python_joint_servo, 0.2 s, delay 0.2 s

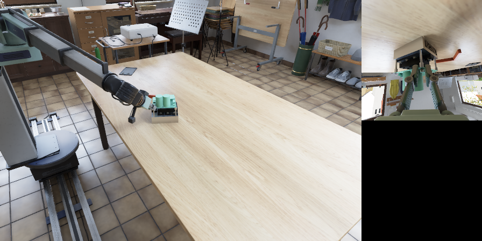R joints 70 82 284 284 46 -95 77, 535 -861 865, 61 42 -68, -54 84 4, 15. Torso joints 680. Base. Camera 153 -1765 1428, 43 71 -55, 86 -52 1
arm.servo_j([1.222, 1.424, 0.284, 0.284, 0.798, -1.658, 1.346])
arm.gripper.move(0.015)
torso.move(0.680)
base.move(0.000, 0.000, 0.000)

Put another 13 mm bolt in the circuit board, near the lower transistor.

arm.servo_j([1.183, 1.478, 0.269, 0.269, 0.694, -1.795, 1.237])
